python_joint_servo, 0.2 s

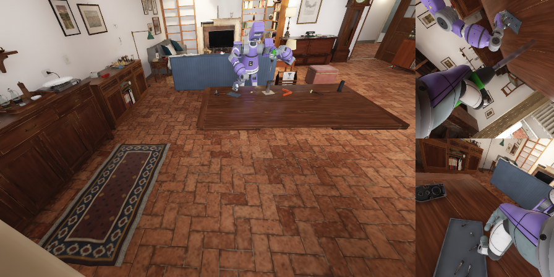R joints 118 15 -130 55 -70 95 11, 531 -231 791, 8 -18 -98, -89 -46 1, 6, tips 17 32 107, 18 62 108, 6 43 74, -10 40 66. L joints 83 50 -31 114 75 -45 -88, 613 134 1151, 98 -14 -14, 16 98 12, 0, tips 17 -39 124, 18 -46 124, 6 -40 74, -10 -39 71. Torso joints 392. Base. Camera 2536 -361 1571, -80 -9 -59, -7 100 -5
right.servo_j([2.051, 0.257, -2.272, 0.959, -1.226, 1.663, 0.195])
right.gripper.move(0.006)
right.move_thumb(0.017, 0.032, 0.107)
right.move_index(0.018, 0.062, 0.108)
right.move_middle(0.006, 0.043, 0.074)
right.move_ring(-0.010, 0.040, 0.066)
left.servo_j([1.443, 0.873, -0.546, 1.984, 1.309, -0.786, -1.534])
left.gripper.move(0.000)
left.move_thumb(0.017, -0.039, 0.124)
left.move_index(0.018, -0.046, 0.124)
left.move_middle(0.006, -0.040, 0.074)
left.move_ring(-0.010, -0.039, 0.071)
torso.move(0.392)
base.move(0.000, 0.000, 0.000)

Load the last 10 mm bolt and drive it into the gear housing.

right.servo_j([2.050, 0.256, -2.272, 0.958, -1.225, 1.664, 0.196])
right.move_index(0.019, 0.061, 0.108)
left.servo_j([1.447, 0.873, -0.547, 1.984, 1.309, -0.793, -1.527])
left.move_thumb(0.022, -0.067, 0.110)
left.move_index(0.023, -0.021, 0.109)
left.move_middle(0.006, -0.041, 0.070)
left.move_ring(-0.010, -0.040, 0.066)
